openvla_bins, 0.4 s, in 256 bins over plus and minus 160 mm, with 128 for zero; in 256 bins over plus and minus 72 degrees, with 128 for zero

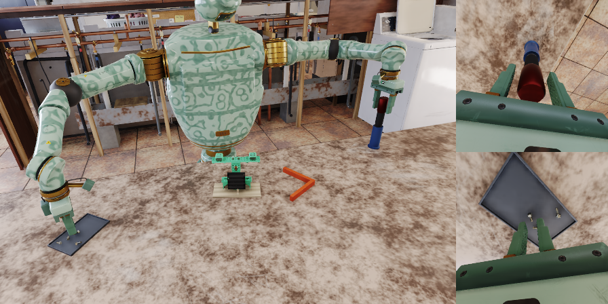R -461 223 872, 5 87 49, 53 40 -75, 18. L 614 -176 1182, 5 87 50, -38 -44 81, 56. Base. Camera 1392, -5 -87 -49

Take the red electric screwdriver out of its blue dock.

128 128 128 128 128 128 42 129 138 134 128 128 128 130 128 128 128
